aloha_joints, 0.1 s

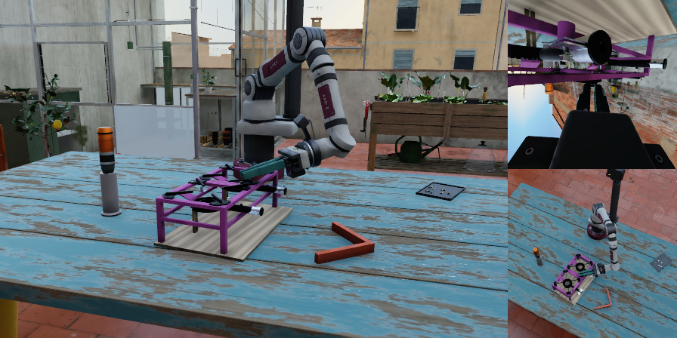R joints -42 59 96 -108 97 -53, 451 87 124, 56 -79 -23, 82 57 3, 6. Camera 1343 339 364, -94 -25 -24, -26 97 1
[-0.727, 1.028, 1.668, -1.888, 1.691, -0.930, 0.07]

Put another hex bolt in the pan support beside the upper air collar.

[-0.726, 1.038, 1.661, -1.889, 1.689, -0.927, 0.00]
